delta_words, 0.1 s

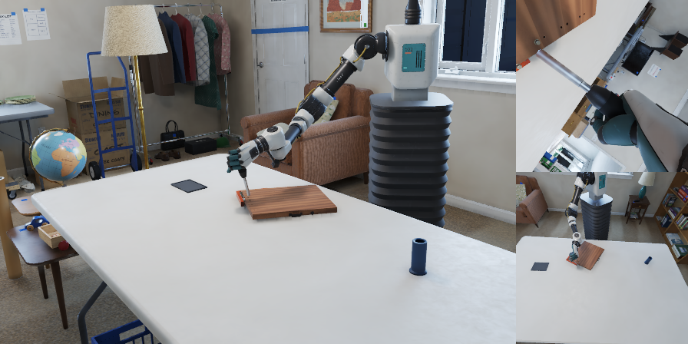R -148 526 1826, -95 26 15, -10 18 -98, 0, tips 35 63 102, 20 37 68, 6 36 67, -9 33 63, -22 32 58. Base. Camera 692, -1 29 96, 100 4 0

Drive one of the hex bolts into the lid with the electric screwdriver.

R up 5 away 24 tipnear 1 tipleft 5t500501500i501509488m500509491r499510490l499510487 B500500500
